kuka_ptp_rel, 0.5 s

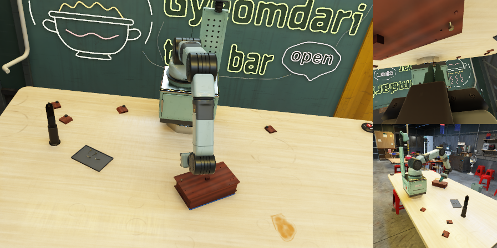R joints -9 65 1 81 -5 87 -3, 380 15 882, -78 -20 -59, 25 -97 0, 6. Camera 1511 -35 1917, -79 2 -61, -4 99 9

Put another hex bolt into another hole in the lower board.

PTP_REL {A1 -16.38, A2 6.61, A3 1.77, A4 -10.81, A5 -18.14, A6 11.87, A7 -10.70}
GRIP(0.2)
